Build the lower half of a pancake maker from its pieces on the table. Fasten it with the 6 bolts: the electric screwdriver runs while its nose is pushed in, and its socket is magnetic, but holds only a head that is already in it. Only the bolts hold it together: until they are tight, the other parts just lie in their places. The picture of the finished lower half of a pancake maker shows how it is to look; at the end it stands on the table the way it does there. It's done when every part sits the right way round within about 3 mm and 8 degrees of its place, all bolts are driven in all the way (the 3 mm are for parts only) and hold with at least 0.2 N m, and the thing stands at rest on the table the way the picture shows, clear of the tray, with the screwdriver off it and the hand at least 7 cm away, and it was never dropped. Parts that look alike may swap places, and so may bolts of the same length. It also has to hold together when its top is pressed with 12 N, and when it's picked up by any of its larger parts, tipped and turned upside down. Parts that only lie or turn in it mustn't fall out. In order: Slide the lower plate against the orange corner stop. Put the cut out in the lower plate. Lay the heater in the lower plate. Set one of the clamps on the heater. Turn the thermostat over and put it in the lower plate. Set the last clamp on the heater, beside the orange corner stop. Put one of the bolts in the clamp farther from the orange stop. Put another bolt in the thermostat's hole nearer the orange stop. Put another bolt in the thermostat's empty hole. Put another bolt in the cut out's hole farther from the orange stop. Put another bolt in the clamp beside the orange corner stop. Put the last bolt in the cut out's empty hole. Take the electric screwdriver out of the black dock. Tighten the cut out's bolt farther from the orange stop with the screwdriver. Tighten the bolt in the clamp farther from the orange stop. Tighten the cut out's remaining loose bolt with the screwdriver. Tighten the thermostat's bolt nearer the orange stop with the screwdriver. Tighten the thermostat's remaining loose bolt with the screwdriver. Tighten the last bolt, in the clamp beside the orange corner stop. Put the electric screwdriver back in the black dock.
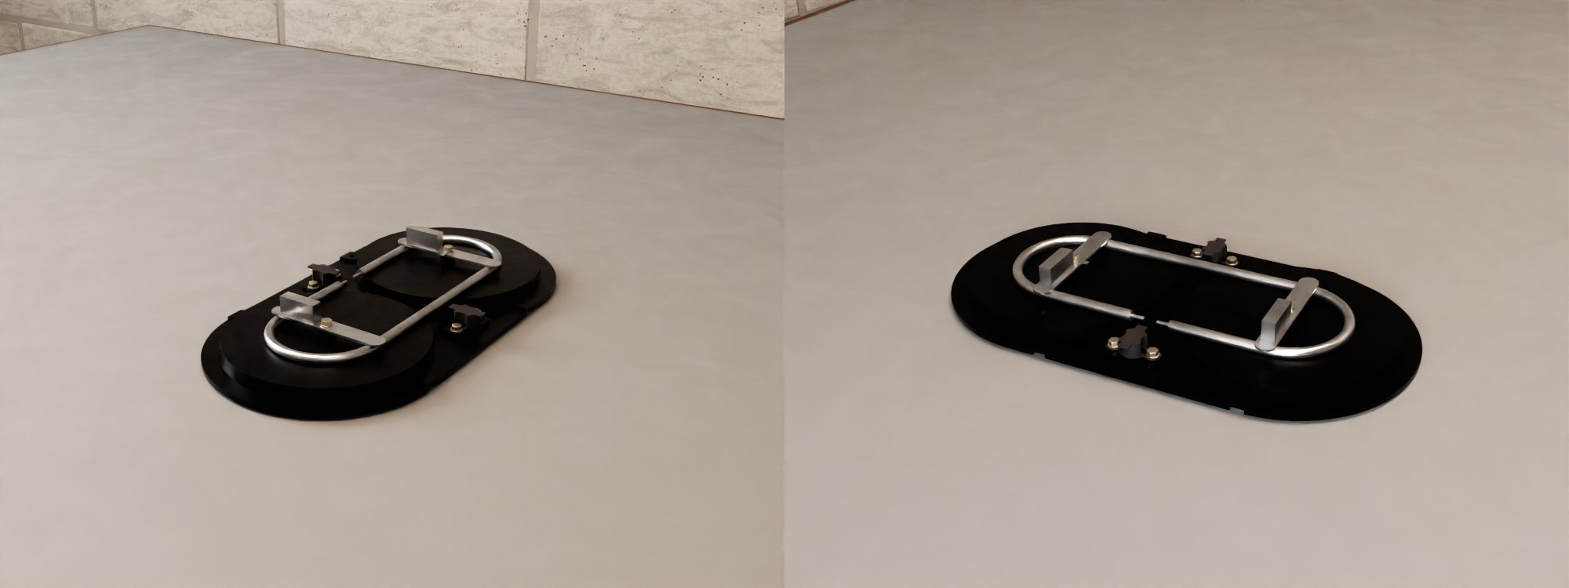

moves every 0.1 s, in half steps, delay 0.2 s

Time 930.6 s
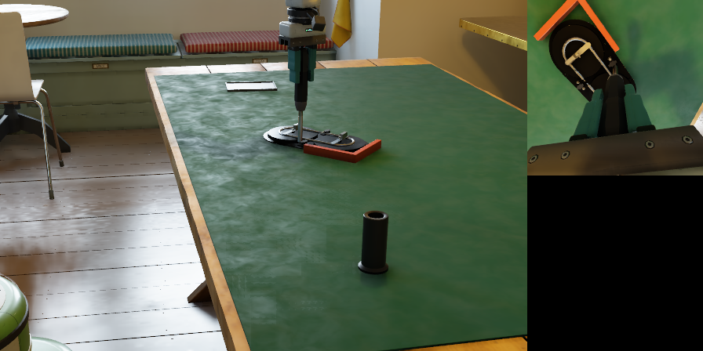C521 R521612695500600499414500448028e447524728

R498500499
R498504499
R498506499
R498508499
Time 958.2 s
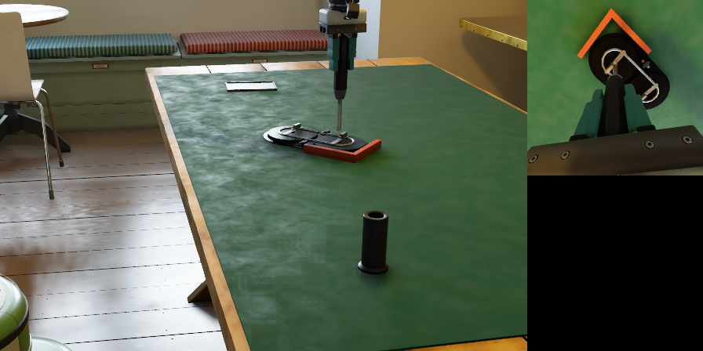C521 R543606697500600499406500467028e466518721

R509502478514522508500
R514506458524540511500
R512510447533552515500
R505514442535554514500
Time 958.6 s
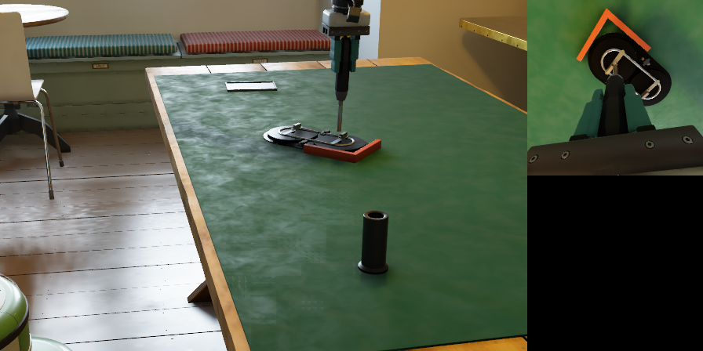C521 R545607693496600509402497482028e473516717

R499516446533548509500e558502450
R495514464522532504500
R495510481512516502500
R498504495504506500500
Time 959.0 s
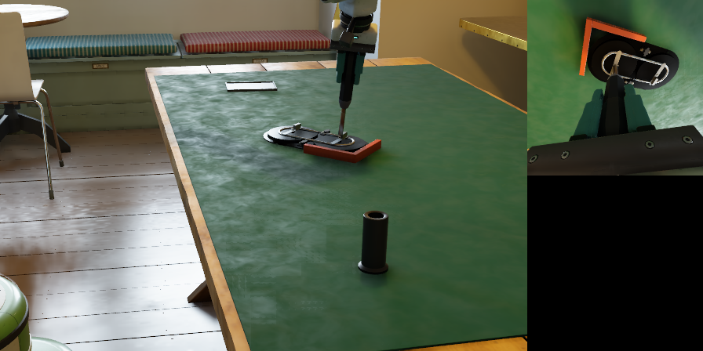C521 R545610682495595532401491513028e485516708

R498502499
R499500502
R500498504
R500498506497500501500
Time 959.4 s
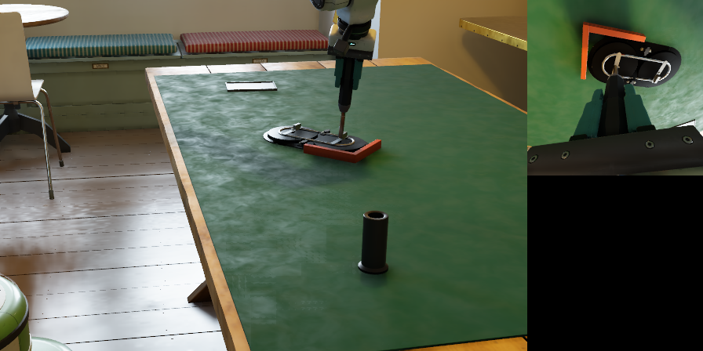C521 R545611682496594534402490516028e486516707

R497496507
R498496506498500499500
R498496506496500499500
R500496511492500499500
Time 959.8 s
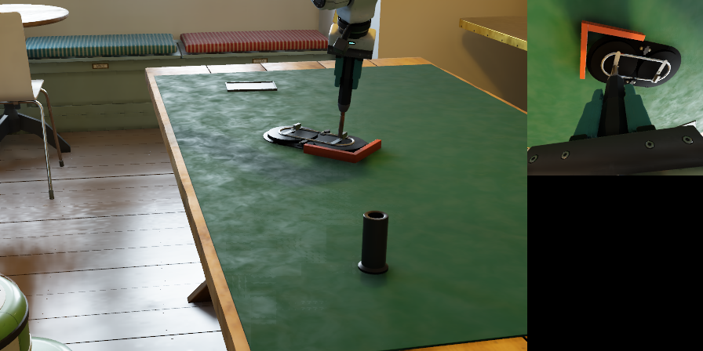C521 R545611683496594532402490516028e485516708

R500492517486500499500
R498492523484500498500
R496490522482500497500
R496492522481500499500
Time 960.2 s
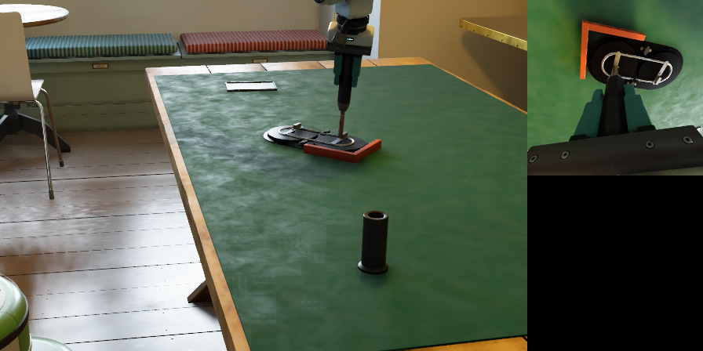C521 R545611686497597524402493517028e480515712

R497492525483500500500
R499494525483500500500
R499494523484500498500
R498496523482500497500
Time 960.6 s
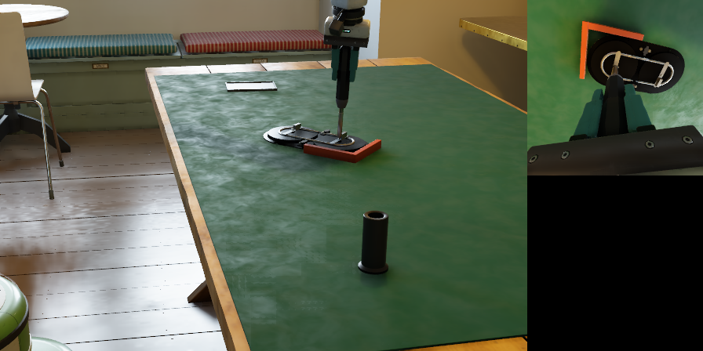C521 R544610690498599512402496517028e475515716

R498496521484500498500
R501498515490498498500
hold
R500500500498500499500
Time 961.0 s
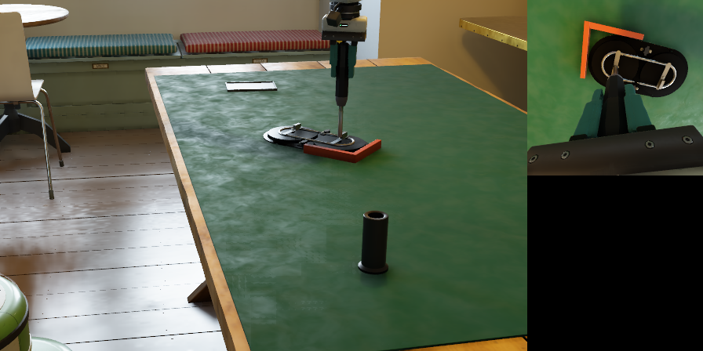C521 R544609695499600500402499518028e470515720

hold
hold
hold
hold
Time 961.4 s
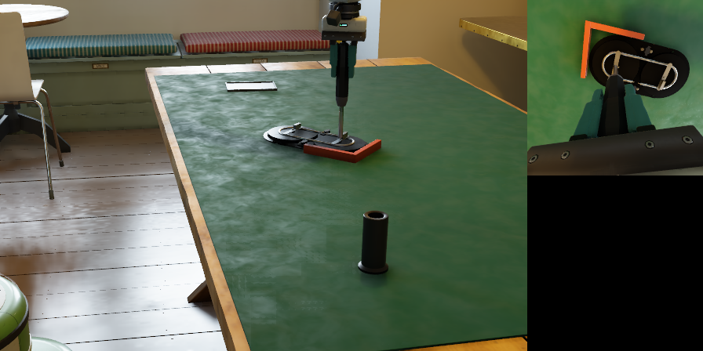C521 R544610695500600499402500517028e469516720

hold
hold
R498496499
R499496497
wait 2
R500498500
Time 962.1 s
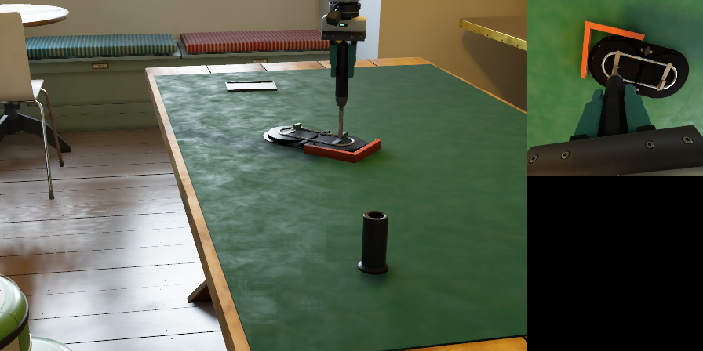C521 R544610695500600499402500517028e469516720

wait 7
R499496502
hold
R500498500
hold
hold
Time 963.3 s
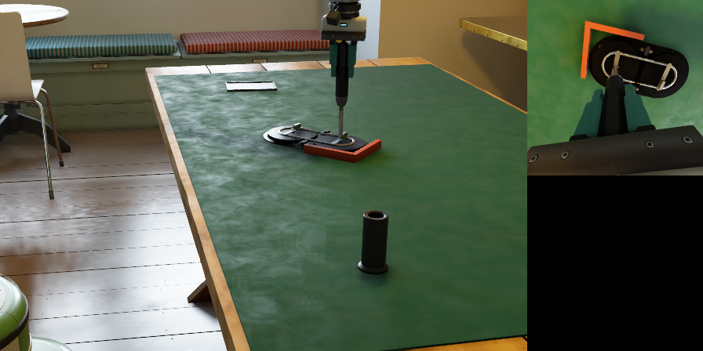C521 R544610695500600499402500517028e469516720

hold
hold
R498498499
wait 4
R500496500
R500494500
R502490501
R502488501500494500500
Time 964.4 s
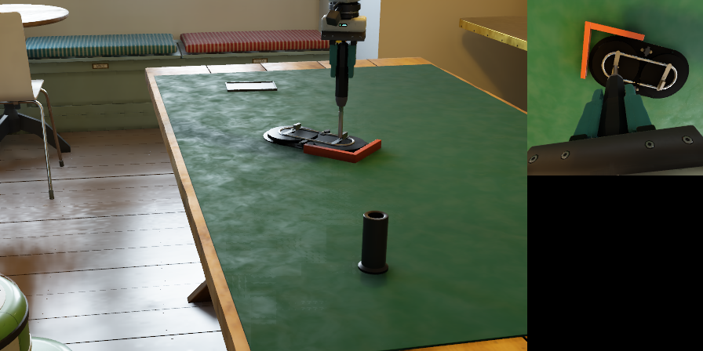C521 R544609695500600499402500517028e469516720

R500486500500480500500
R497486503500462500500
R497486507500444500500
R497488507500440500500
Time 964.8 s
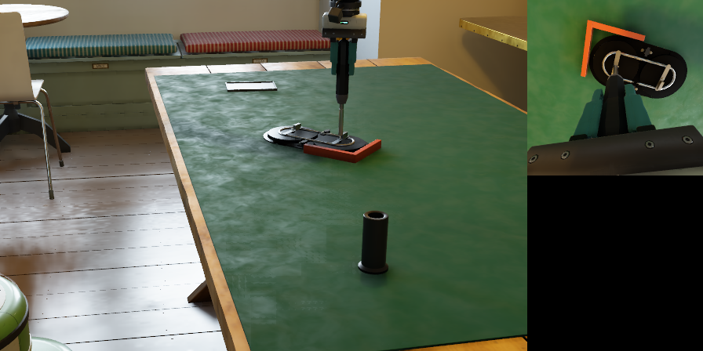C521 R544607695500600499400500508028e468515721

R498490506500448500500
R497492503500466500500
hold
hold
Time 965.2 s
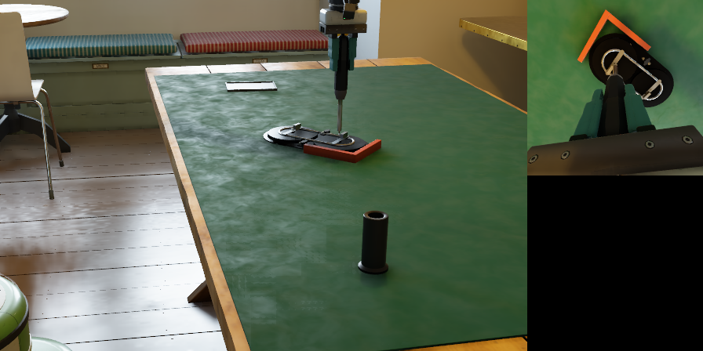C521 R543606697500600499405500470028e466515722

hold
hold
hold
hold
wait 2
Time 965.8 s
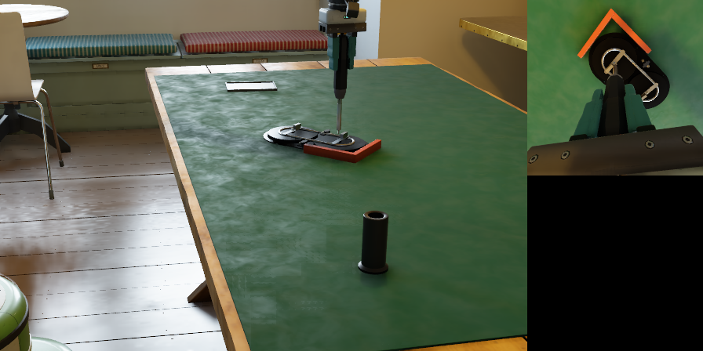C521 R543605697500600499406500467028e466515722

hold
hold
hold
hold
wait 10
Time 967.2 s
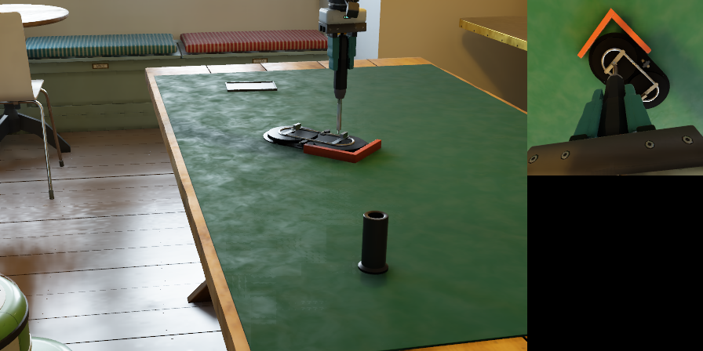C521 R543605697500600499406500467028e466515722

hold
hold
hold
hold
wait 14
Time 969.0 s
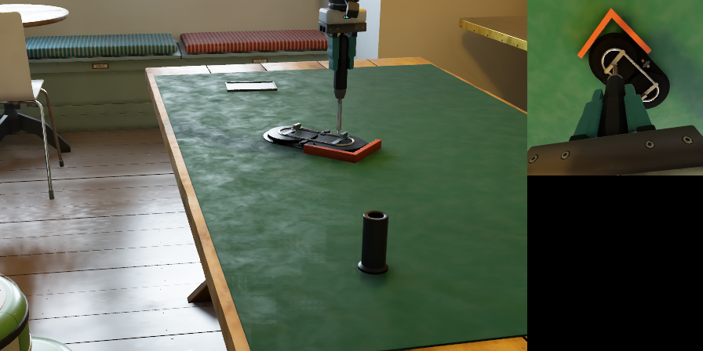C521 R543605697500600499406500467028e466515722

hold
hold
hold
hold
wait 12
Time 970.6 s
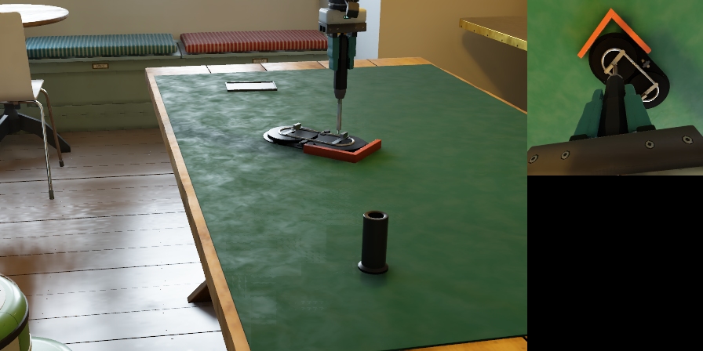C521 R543605697500600499406500467028e466515722

hold
hold
hold
hold
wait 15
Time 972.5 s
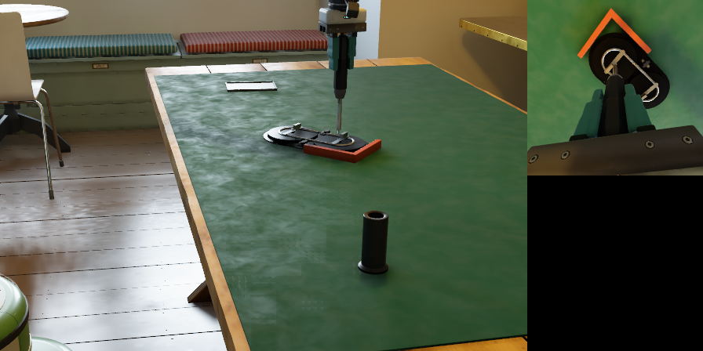C521 R543605697500600499406500467028e466515722

hold
hold
hold
hold
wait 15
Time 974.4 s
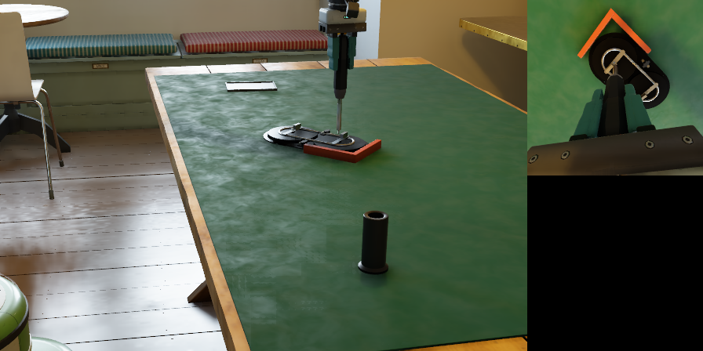C521 R543605697500600499406500467028e466515722

hold
hold
hold
hold
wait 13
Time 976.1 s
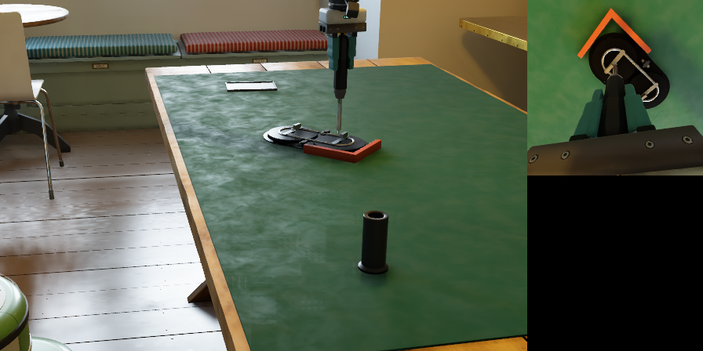C521 R543605697500600499406500467028e466515722

hold
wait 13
R501498498500512500500
R501500496500528500500
R500504494500548500500
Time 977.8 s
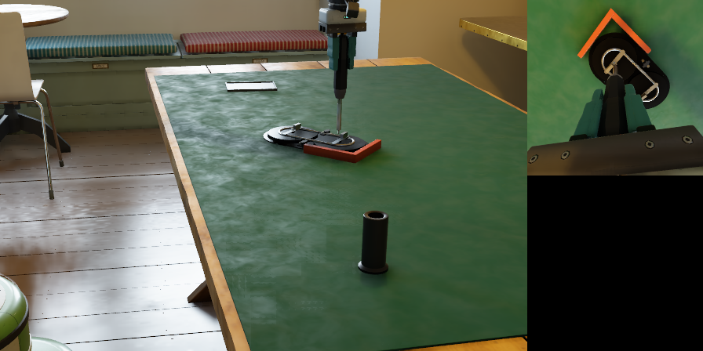C521 R543606697500600499405500470028e466515722

R500506494500562500500
R500506494500556500500
R502506494500542500500e506504496
R501506496500524500500
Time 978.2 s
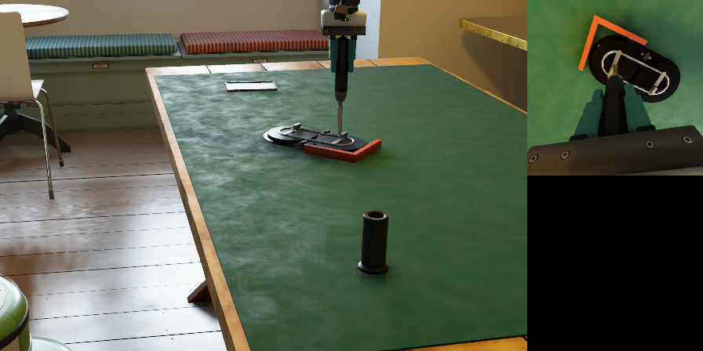C521 R543607696500600499400500507028e468514721

R501504498
R500502500
hold
R498500499
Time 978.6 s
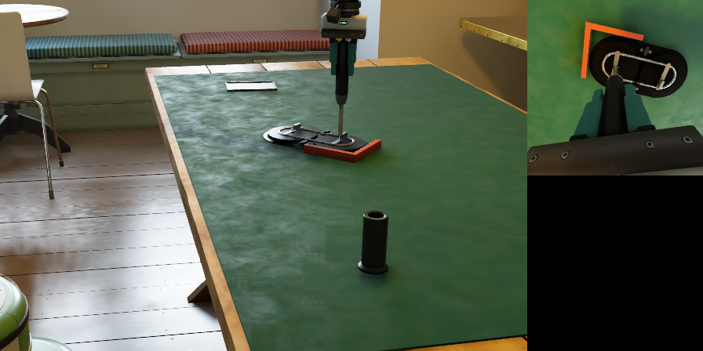C521 R544608695500600499402500518028e469515720

hold
hold
hold
hold
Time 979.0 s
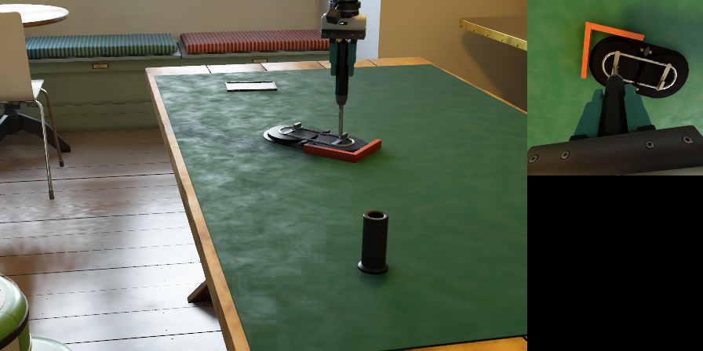C521 R544609695500600499402500517028e469515720

hold
R497498501
hold
R498498499
hold
R501498496
R503498499
hold
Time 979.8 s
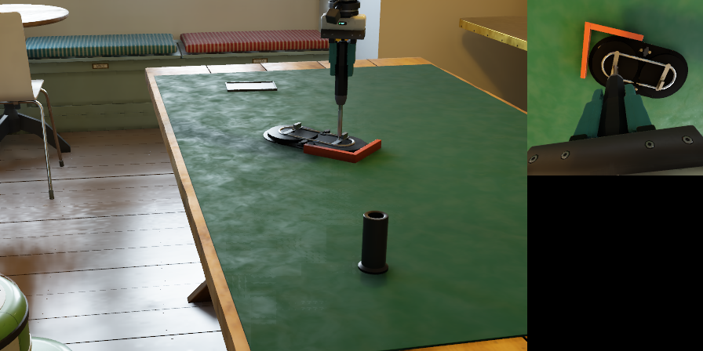C521 R543609695500600499401500517028e469515720

R503498503
R501496503
hold
R498498499
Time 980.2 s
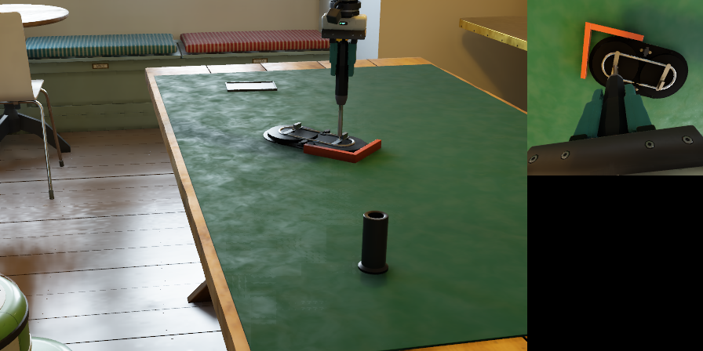C521 R544609695499600499401500517028e469515720

hold
hold
R499498497
hold
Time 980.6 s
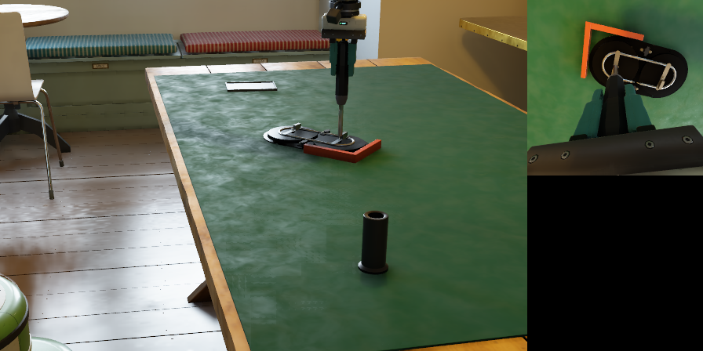C521 R544609695500600499401500517028e469515720

R500498500
hold
hold
hold
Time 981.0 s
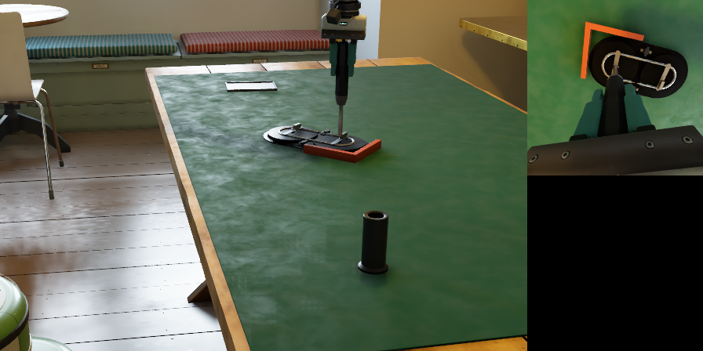C521 R544609695500600499401500517028e469515720

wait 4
R500498500503500499500
hold
R500498500
hold
hold
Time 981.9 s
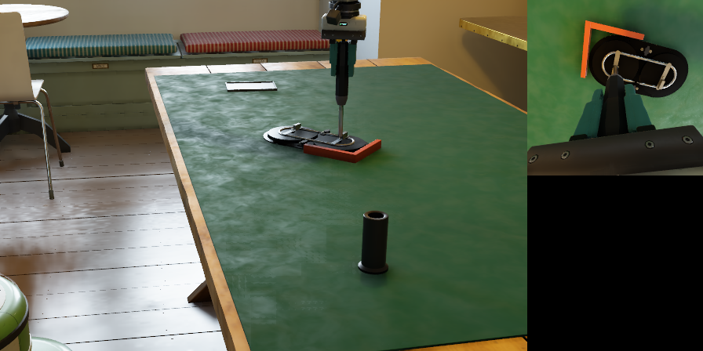C521 R544609695500600500401500517028e469515720

R500498500
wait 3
R500500500
R498502499
R498502499
hold
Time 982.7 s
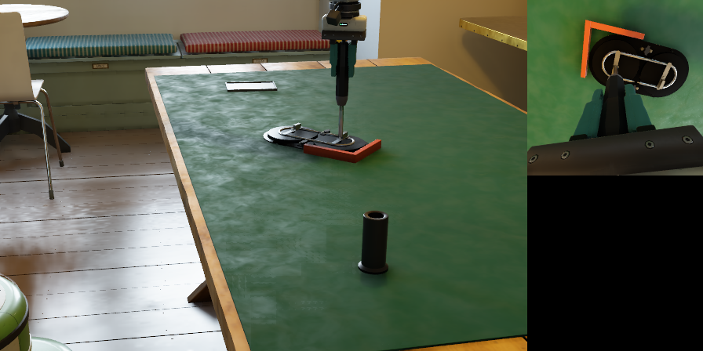C521 R544609695500600500401500517028e469516720

hold
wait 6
R497500501
hold
R498500499
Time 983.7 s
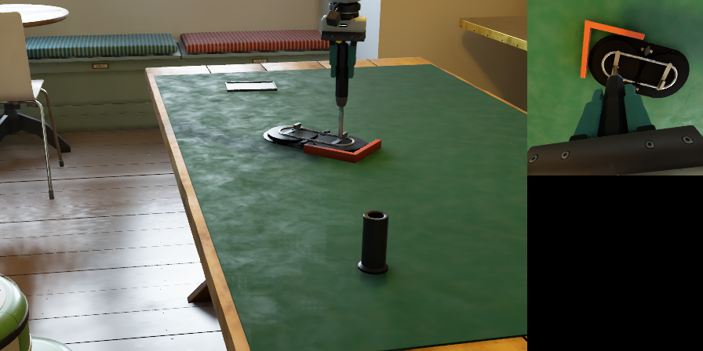C521 R544610695500600500401500517028e469516720

R499500497
R501500496
hold
R503500499
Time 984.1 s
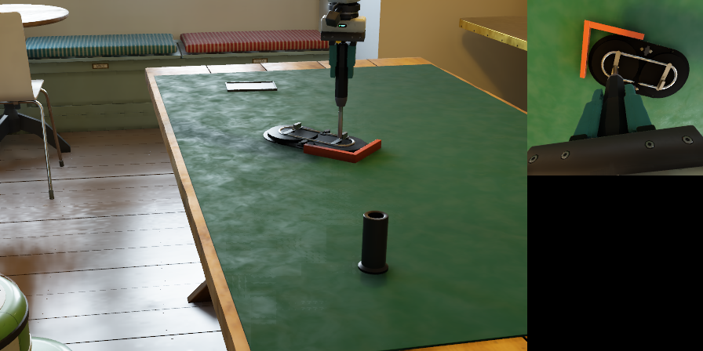C521 R544610695500600500401500517028e469516720

R502500501500500500500
R501500503
hold
R497500501
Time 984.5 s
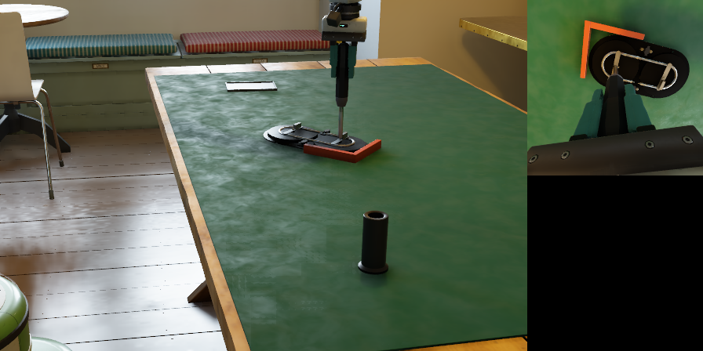C521 R544610695500600500402500517028e469516720

hold
R498500499
R500500500
hold
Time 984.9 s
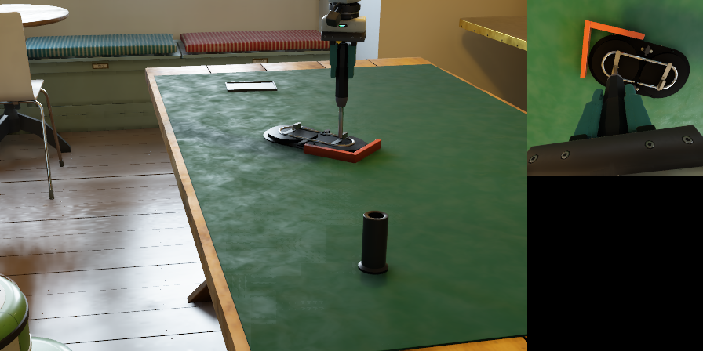C521 R544610695500600500401500517028e469516720

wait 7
R500500500
hold
R501500498
R501504498
R501506498
R500508500
R500508500
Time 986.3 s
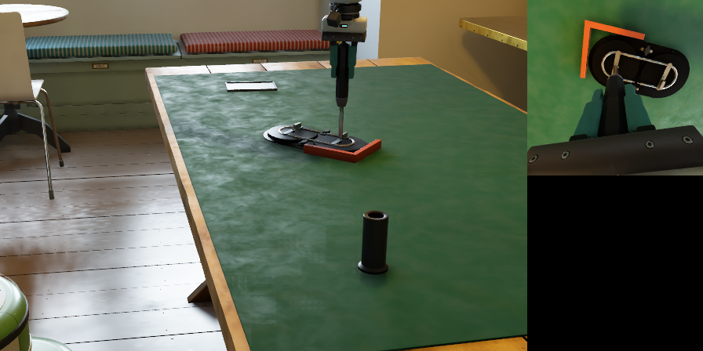C521 R544610695500600500401500517028e469516720

hold
R500506500
hold
hold
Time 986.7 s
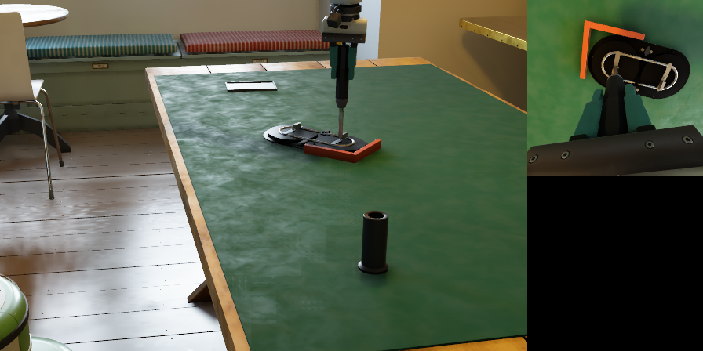C521 R544610695499600500402499517028e470516720

hold
hold
hold
R499496502
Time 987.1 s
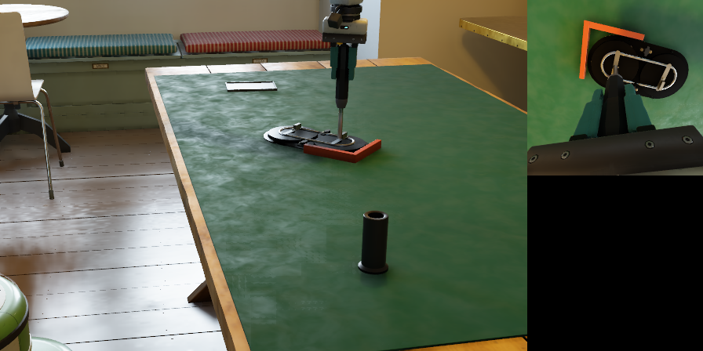C521 R544611695499600500401499517028e470516719

R499492502
R499494502
R500494500
hold
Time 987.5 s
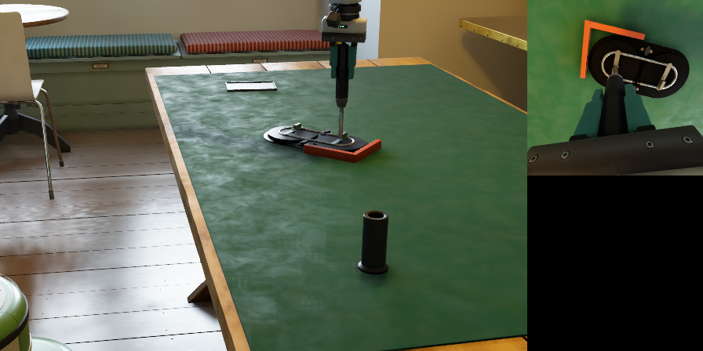C521 R544610695500600500401500517028e469516720

hold
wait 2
R499498497
hold
R500498500
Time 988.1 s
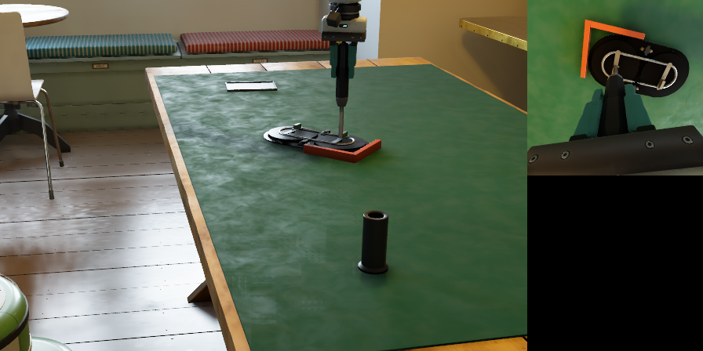C521 R544610695500600500401500517028e469516720

R501498503
R500498504
hold
R497498503
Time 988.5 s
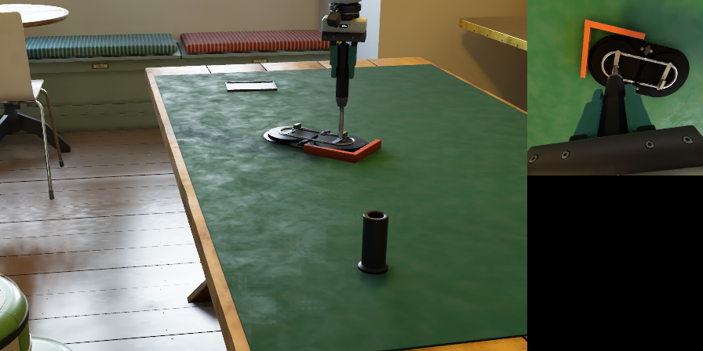C521 R544610695500600500401500517028e469516720

hold
R498498499
hold
R501498498
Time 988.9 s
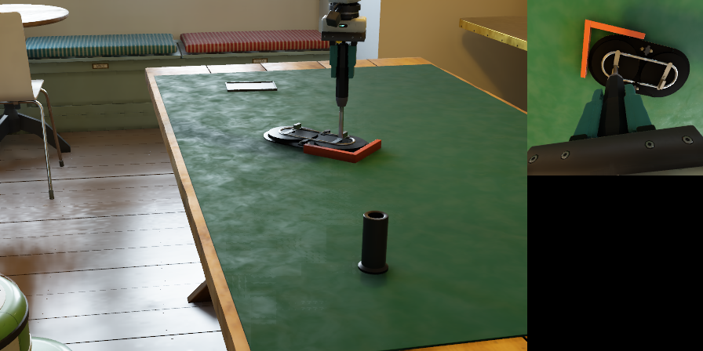C521 R544610696501600500402501517028e469516720

hold
R500498500
hold
hold
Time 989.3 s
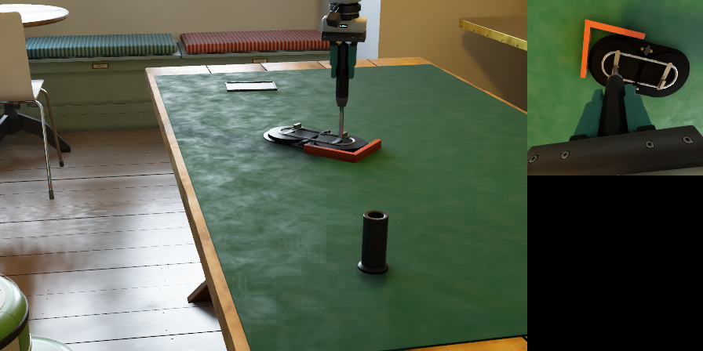C521 R544610695500600500401500517028e469516720

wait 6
R497498501
hold
hold
R500498500499500502500
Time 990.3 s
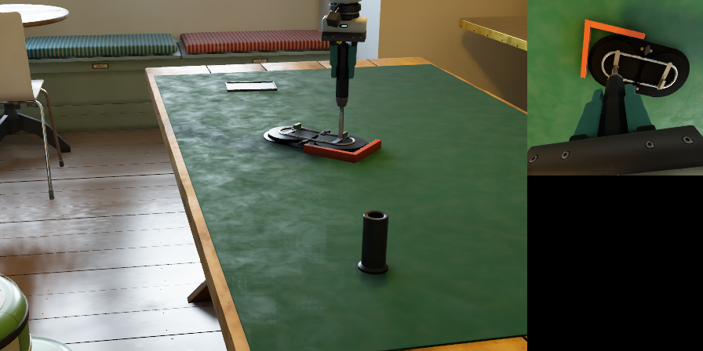C521 R544610695500600500401500517028e469516720

hold
hold
hold
hold
hold
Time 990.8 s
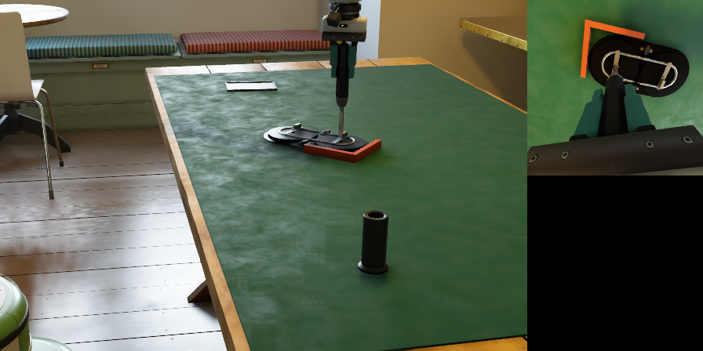C521 R544610695500600500401500517028e469516720

hold
hold
hold
hold
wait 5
